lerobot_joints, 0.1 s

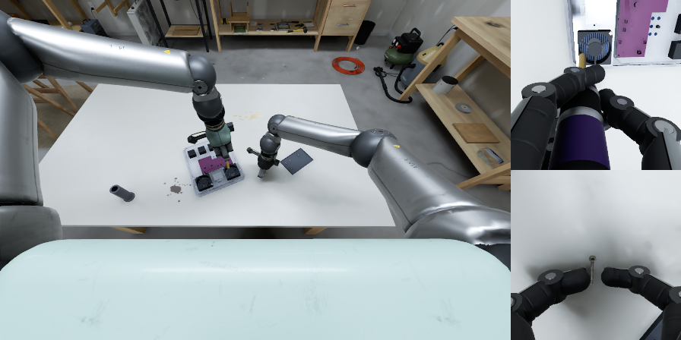R joints 63 16 -90 74 -69 -25 166, 541 -44 17, 9 5 -99, 91 -40 7, 8, tips 0 -14 129, 23 102 129, 0 12 131, -23 103 129. L joints 106 27 -116 108 -66 4 9, 513 120 219, 8 -1 -100, 94 34 7, 24, tips 0 9 144, 23 -2 147, 0 -33 146, -23 10 140. Torso joints 799. Base. Head 0 60. Camera 123 0 748, 49 0 -87, 0 -100 0
{"right_j1.pos": 63.5, "right_j2.pos": 15.8, "right_j3.pos": -89.9, "right_j4.pos": 73.6, "right_j5.pos": -68.9, "right_j6.pos": -25.1, "right_j7.pos": 165.7, "right_grip.pos": 7, "right_thumb_x.pos": 0.0, "right_thumb_y.pos": -14.0, "right_thumb_z.pos": 129.1, "right_index_x.pos": 23.0, "right_index_y.pos": 102.3, "right_index_z.pos": 129.1, "right_middle_x.pos": 0.0, "right_middle_y.pos": 12.1, "right_middle_z.pos": 130.6, "right_ring_x.pos": -23.0, "right_ring_y.pos": 102.7, "right_ring_z.pos": 129.1, "left_j1.pos": 106.4, "left_j2.pos": 27.0, "left_j3.pos": -116.5, "left_j4.pos": 107.8, "left_j5.pos": -66.2, "left_j6.pos": 3.7, "left_j7.pos": 8.8, "left_grip.pos": 19, "left_thumb_x.pos": 0.0, "left_thumb_y.pos": 8.9, "left_thumb_z.pos": 144.4, "left_index_x.pos": 23.0, "left_index_y.pos": -1.6, "left_index_z.pos": 147.3, "left_middle_x.pos": 0.0, "left_middle_y.pos": -32.8, "left_middle_z.pos": 146.1, "left_ring_x.pos": -23.0, "left_ring_y.pos": 10.1, "left_ring_z.pos": 139.9, "t1.pos": 799.1, "forward.pos": 0.0, "left.pos": 0.0, "turn_left.pos": 0.0, "pan.pos": -0.1, "tilt.pos": 60.1}

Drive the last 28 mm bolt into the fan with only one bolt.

{"right_j1.pos": 62.3, "right_j2.pos": 15.5, "right_j3.pos": -90.2, "right_j4.pos": 71.9, "right_j5.pos": -66.9, "right_j6.pos": -25.2, "right_j7.pos": 164.1, "right_grip.pos": 6, "right_thumb_x.pos": 0.0, "right_thumb_y.pos": -13.8, "right_thumb_z.pos": 129.2, "right_index_x.pos": 23.0, "right_index_y.pos": 102.6, "right_index_z.pos": 128.8, "right_middle_x.pos": 0.0, "right_middle_y.pos": 12.6, "right_middle_z.pos": 130.9, "right_ring_x.pos": -23.0, "right_ring_y.pos": 102.8, "right_ring_z.pos": 129.4, "left_j1.pos": 106.5, "left_j2.pos": 27.0, "left_j3.pos": -116.4, "left_j4.pos": 107.9, "left_j5.pos": -66.2, "left_j6.pos": 3.9, "left_j7.pos": 8.8, "left_grip.pos": 7, "left_thumb_x.pos": 0.0, "left_thumb_y.pos": -9.1, "left_thumb_z.pos": 135.3, "left_index_x.pos": 23.0, "left_index_y.pos": -1.4, "left_index_z.pos": 147.5, "left_middle_x.pos": 0.0, "left_middle_y.pos": -5.8, "left_middle_z.pos": 137.5, "left_ring_x.pos": -23.0, "left_ring_y.pos": 10.6, "left_ring_z.pos": 139.1, "t1.pos": 799.3, "forward.pos": 0.0, "left.pos": -0.1, "turn_left.pos": 0.0, "pan.pos": -0.1, "tilt.pos": 60.1}
